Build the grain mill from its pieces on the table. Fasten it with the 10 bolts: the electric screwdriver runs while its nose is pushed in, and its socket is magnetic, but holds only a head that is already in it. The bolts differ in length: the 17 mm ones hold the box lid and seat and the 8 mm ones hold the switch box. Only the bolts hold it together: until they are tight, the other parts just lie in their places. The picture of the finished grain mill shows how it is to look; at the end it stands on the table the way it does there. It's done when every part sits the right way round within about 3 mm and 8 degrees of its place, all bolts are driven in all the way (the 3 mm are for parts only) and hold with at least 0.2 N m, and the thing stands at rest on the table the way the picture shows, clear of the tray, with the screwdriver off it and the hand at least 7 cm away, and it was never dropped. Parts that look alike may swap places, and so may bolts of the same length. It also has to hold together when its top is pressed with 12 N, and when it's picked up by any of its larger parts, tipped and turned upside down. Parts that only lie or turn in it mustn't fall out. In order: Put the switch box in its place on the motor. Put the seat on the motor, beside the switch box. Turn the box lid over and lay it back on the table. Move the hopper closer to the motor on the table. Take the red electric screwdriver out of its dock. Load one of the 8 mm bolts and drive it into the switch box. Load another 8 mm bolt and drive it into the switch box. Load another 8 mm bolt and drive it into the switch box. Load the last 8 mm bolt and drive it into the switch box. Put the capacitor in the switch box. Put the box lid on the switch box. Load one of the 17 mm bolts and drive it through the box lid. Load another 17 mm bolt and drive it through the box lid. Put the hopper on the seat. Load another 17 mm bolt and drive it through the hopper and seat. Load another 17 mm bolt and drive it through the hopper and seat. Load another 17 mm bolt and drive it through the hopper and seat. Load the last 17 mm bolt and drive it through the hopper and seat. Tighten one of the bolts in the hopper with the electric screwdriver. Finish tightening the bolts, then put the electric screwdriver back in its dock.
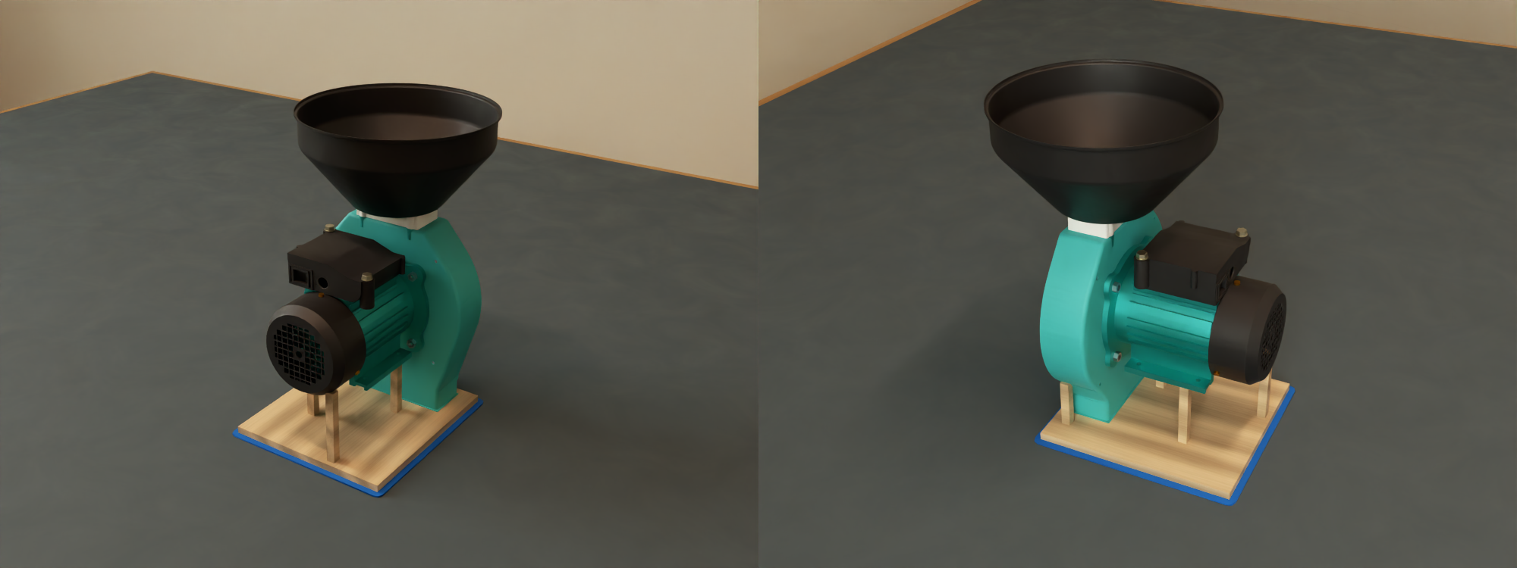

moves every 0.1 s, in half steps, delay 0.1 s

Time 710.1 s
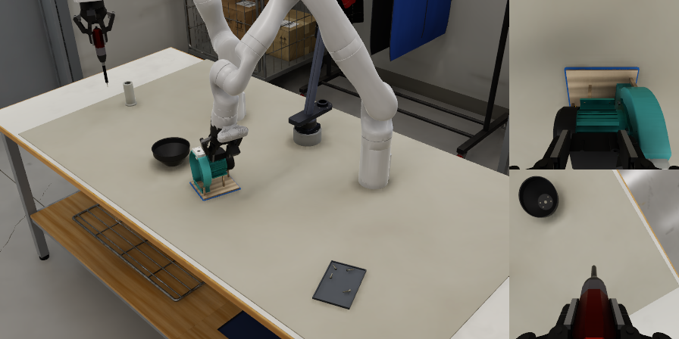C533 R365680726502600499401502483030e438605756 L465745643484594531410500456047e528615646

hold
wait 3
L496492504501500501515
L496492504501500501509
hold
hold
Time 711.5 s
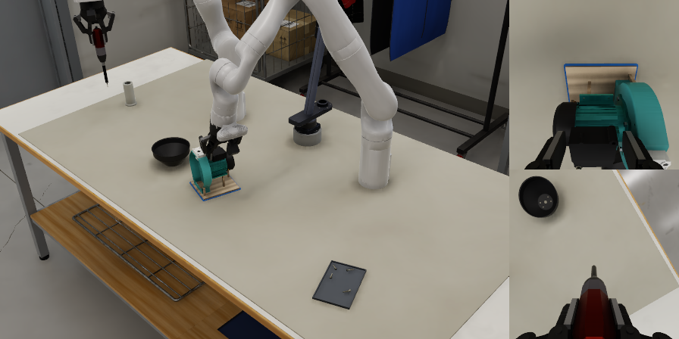C533 R365680726502600499401502483030e438605756 L464744644484593532410500456056e528615645

hold
hold
hold
hold
hold
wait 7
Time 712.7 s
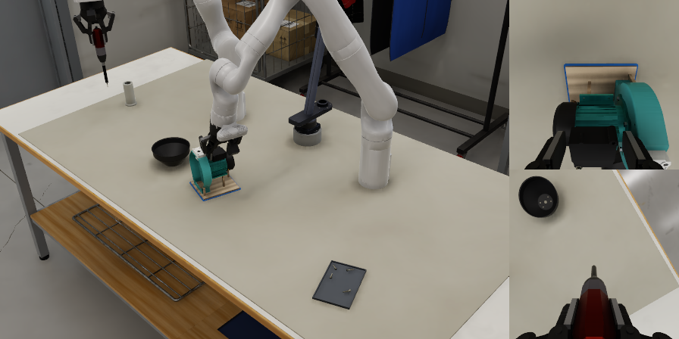C533 R365680726502600499401502483030e438605756 L464744644484593532410500456056e528615645

hold
hold
hold
hold
hold
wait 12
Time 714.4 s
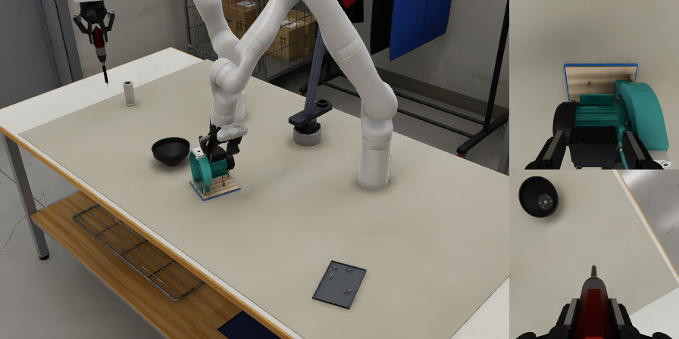C533 R365680726502600499401502483030e438605756 L464744644484593532410500456056e528615645

hold
hold
hold
hold
hold
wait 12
